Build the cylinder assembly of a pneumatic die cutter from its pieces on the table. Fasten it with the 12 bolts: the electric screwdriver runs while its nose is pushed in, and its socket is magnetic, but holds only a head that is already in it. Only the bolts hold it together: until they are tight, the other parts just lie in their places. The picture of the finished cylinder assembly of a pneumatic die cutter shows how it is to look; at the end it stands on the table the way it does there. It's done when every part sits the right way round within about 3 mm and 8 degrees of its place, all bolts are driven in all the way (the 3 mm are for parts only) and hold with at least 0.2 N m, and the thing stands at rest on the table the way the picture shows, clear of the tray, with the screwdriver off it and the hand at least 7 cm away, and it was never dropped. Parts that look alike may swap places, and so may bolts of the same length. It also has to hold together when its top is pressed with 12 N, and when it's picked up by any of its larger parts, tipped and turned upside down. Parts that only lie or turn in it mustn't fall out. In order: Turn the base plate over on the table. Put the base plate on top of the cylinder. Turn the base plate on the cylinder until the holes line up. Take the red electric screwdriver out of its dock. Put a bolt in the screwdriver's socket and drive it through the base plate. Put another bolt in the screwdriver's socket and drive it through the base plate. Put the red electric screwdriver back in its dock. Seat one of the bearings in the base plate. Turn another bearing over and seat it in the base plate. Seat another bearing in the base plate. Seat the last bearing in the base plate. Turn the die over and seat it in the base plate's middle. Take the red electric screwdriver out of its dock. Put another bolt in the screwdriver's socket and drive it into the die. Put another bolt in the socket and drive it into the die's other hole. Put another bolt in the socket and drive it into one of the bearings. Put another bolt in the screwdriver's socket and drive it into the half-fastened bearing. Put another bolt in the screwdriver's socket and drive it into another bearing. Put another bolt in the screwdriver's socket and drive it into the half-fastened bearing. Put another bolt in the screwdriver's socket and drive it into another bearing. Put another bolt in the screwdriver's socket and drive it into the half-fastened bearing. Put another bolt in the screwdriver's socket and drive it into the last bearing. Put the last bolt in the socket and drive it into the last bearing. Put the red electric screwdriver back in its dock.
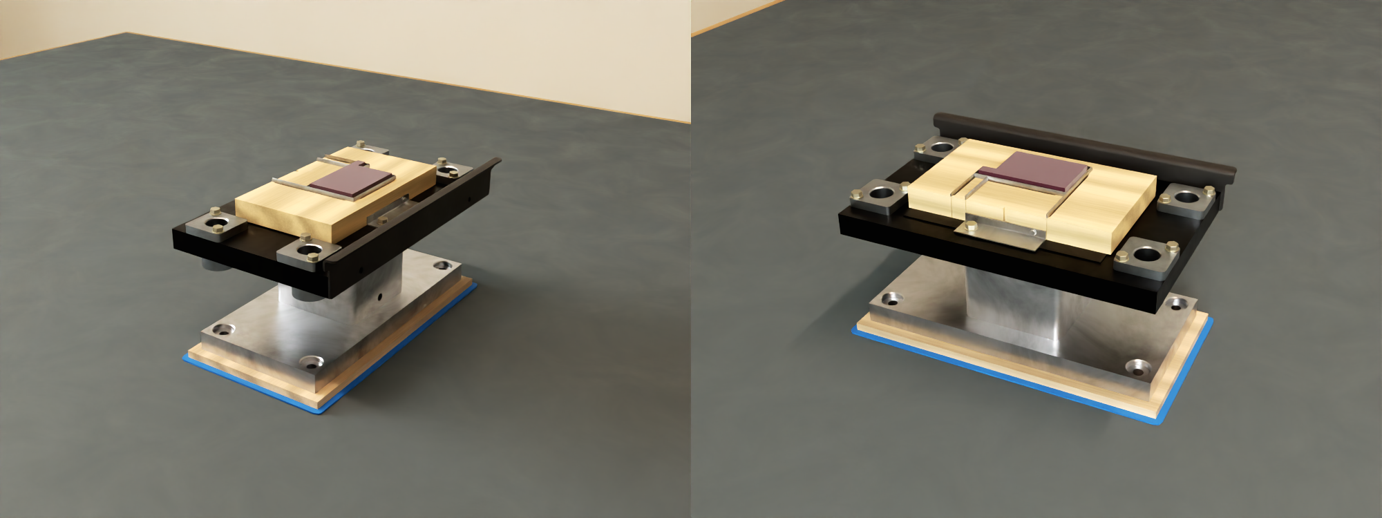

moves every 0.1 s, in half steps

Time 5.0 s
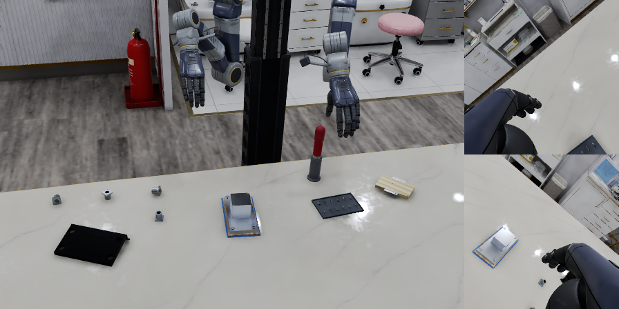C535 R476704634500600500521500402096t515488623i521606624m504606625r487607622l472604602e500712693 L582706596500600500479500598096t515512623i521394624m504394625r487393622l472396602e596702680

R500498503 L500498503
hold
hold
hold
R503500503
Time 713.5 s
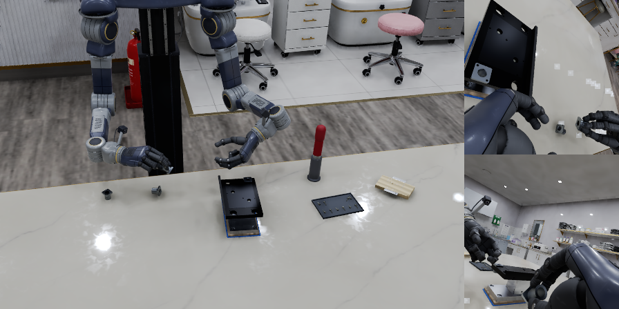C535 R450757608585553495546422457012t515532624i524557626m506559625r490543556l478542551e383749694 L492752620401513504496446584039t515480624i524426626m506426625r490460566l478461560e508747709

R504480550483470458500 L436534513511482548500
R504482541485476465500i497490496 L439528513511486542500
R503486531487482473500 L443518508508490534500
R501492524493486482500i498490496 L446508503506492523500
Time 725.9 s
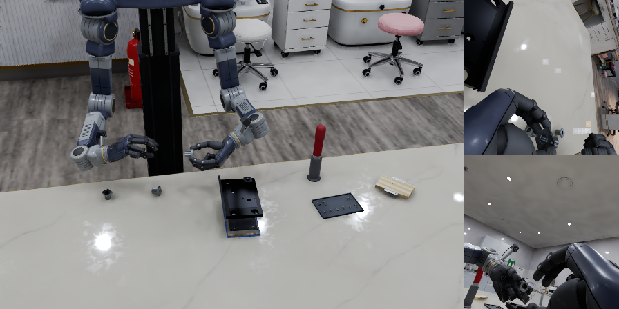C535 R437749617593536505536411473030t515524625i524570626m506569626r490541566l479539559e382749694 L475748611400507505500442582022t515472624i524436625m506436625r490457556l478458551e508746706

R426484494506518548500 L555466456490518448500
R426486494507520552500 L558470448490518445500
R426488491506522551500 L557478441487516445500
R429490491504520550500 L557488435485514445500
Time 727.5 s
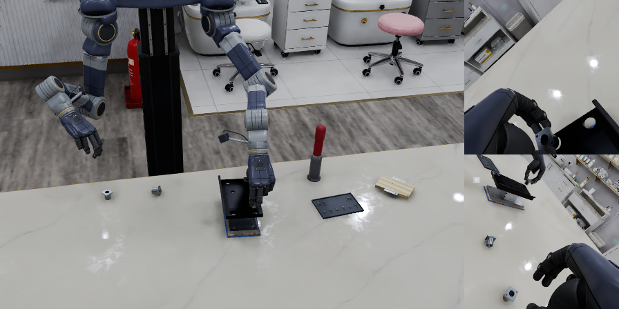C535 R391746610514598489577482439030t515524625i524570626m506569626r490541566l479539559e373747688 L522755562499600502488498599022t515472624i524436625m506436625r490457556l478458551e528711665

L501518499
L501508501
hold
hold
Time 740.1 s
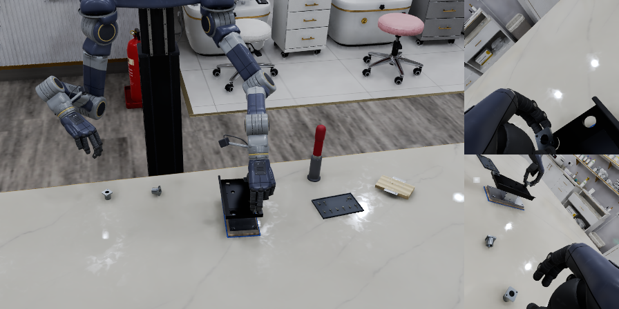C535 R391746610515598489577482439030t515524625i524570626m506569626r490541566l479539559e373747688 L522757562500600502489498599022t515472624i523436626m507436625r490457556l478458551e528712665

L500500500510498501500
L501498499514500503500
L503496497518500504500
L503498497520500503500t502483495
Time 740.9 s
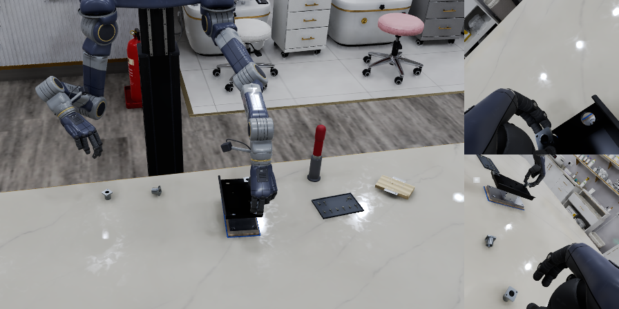C535 R391746610515598489577482439030t515524625i524570626m506569626r490541566l479539559e373747688 L523758561497598521488478597021t515472624i524436626m507436625r490457556l478458551e519700654

L501502504
L500500503497498500500
L499500501
L500498500497500500500
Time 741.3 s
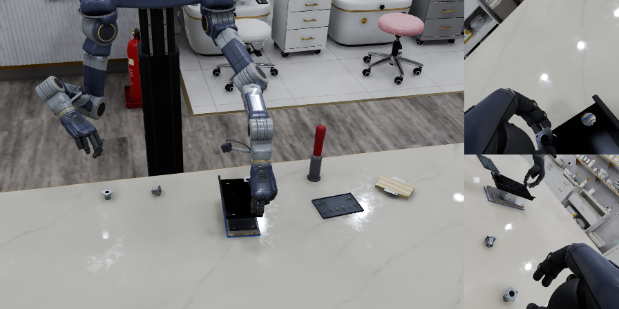C535 R391746610515598489577482439030t515524625i524570626m506569626r490541566l479539559e373747688 L523759561496598520487479597021t515472624i524436626m507436625r490457556l478458551e520700654

L500498500496500499500
L501500501493500499500
L500498506487500499500
L500496508484500499500
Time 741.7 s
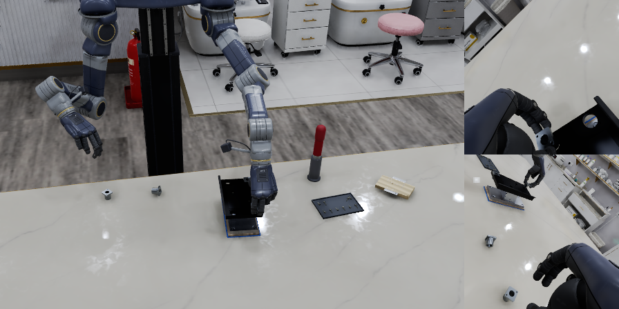C535 R391746610515598489577482439030t515524625i524570626m506569626r490541566l479539559e373747688 L523759560497599515487485598021t515473624i524436626m507436625r490457556l478458551e522704657

L500498511482500499500
L499498510482500499500
L499500510486500497500
L499500507492500500500
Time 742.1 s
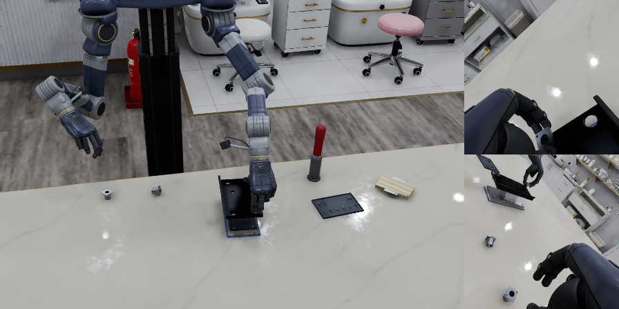C535 R391746610515598489577482439030t515524625i524570626m506569626r490541566l479539559e373747688 L523759562499600502487498599022t515473624i524436626m507436625r490457556l478458551e527712665

L500498506
L500498506500500500500
hold
hold
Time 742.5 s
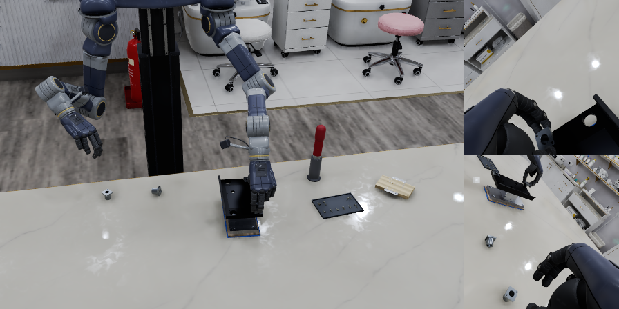C535 R391746610515598489577482439030t515524625i524570626m506569626r490541566l479539559e373747688 L523759562499600501487499599022t516472624i524436626m507436625r490457556l478458551e528713666

R500498503499500501500
hold
hold
hold
hold
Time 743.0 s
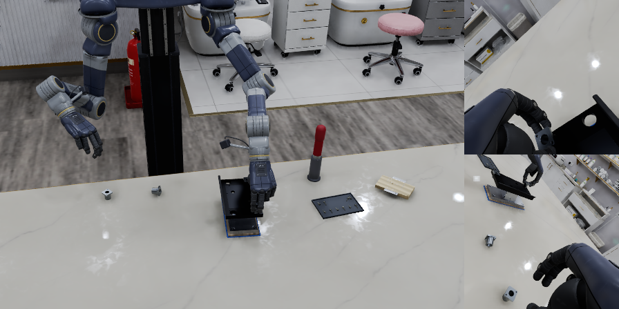C535 R391746610514598489577482439030t515524625i524570626m506569626r490541566l479539559e373747688 L523759562499600501487499599022t516472624i524436626m507436625r490457556l478458551e528713666

hold
hold
hold
hold
hold
hold
hold
hold
hold
hold
hold
hold
hold
hold
hold
hold
hold
hold
hold
hold
hold
hold
hold
hold
hold
hold
hold
hold
hold
hold
hold
hold
hold
hold
hold
hold
hold
hold
hold
hold
hold
hold
hold
hold
hold
hold
hold
hold
hold
hold
hold
hold
hold
Lm499508497
hold
hold
hold
hold
hold
hold
hold
hold
hold
hold
hold
hold
hold
hold
hold
hold
Lt501483495
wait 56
L500502503501502499500
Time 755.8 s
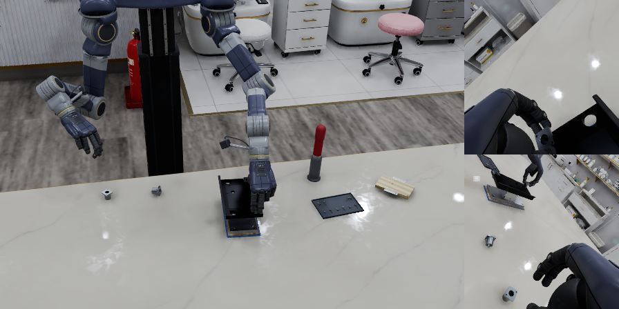C535 R391746610514598489577482439030t515524625i524570626m506569626r490541566l479539559e373747688 L523759562499600501487499599022t515472624i524436626m506436625r490457556l478458551e528713666

L500506503
L500510503504502499500
L499512501508502497500
L500508497517500500500t500483495
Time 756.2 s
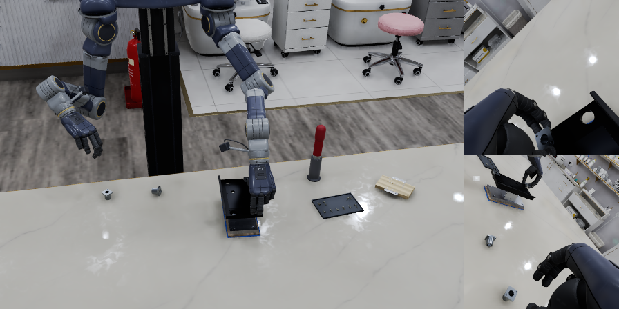C535 R391746610514598489577482439030t515524625i524570626m506569626r490541566l479539559e373747688 L523761562501600506489494599021t515472624i524436626m506436625r490457556l478458551e526712664

L500502494525500503500
L499500499516500501500
L499500504496500499500t501483495i499508498
L500500511480500497500e532538538
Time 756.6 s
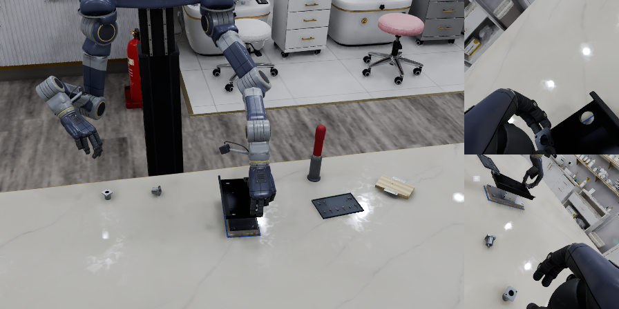C535 R391746610514598489577482439030t515524625i524570626m506569626r490541566l479539559e373747688 L523761561500599511489489599022t515473624i524436626m506436625r490457556l478458551e523707659

L500500514472500497500
R500498503 L499498516469500497500
L497496514470500496500i499509497
L496498507489500491500
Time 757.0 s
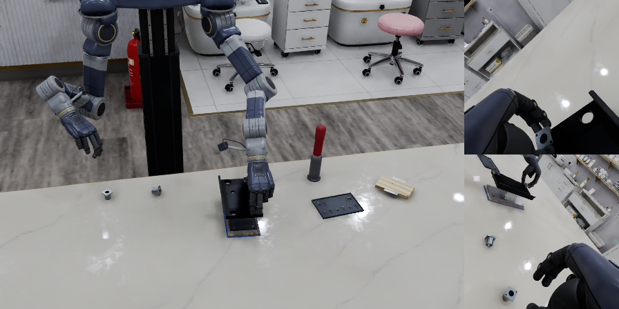C535 R391746610514598489577482439030t515524625i524570626m506569626r490541566l479539559e373747688 L523762563503599490489510599021t515471624i524435626m506434626r490457556l478458551e529718671

L494498500509500489500t502485496i499511497m500510496
L493498496520498489500t502486496m500511495
L496498496521498493500
L501498499513500507500i498510497
